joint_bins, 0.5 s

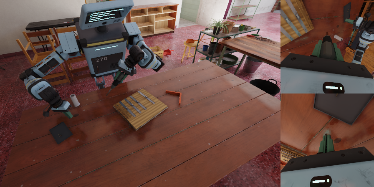R joints 62 66 -37 108 -100 86 65, 458 -373 76, 6 21 -98, -55 -81 -20, 2. L joints 91 17 -44 101 89 -97 61, 461 -10 266, -15 -59 -79, -20 -77 61, 34. Torso joints 401. Base. Camera 1179 -157 766, -70 29 -66, 40 91 -3

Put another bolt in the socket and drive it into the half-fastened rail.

120 123 130 152 138 105 42 1 128 128 128 128 128 128 128 0 128 128 128 128
